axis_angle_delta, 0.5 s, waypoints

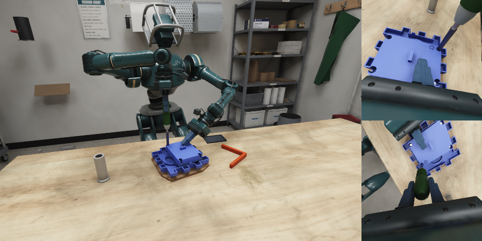R 470 -165 244, 0 0 -100, 95 -32 0, 30. L 512 -102 78, 1 -80 -60, -100 0 -1, 0. Base. Camera 1174 -435 466, -84 41 -35, 44 90 -2

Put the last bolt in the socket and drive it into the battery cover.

right position: 0.1 0.0 -1.0; rotation: -0.17 0.33 -0.93 0.5; gripper: 0.0
left position: -0.1 0.1 -0.8; rotation: 0.94 0.32 -0.09 1.1; gripper: 0.0
base: 0.0 0.0 0.0
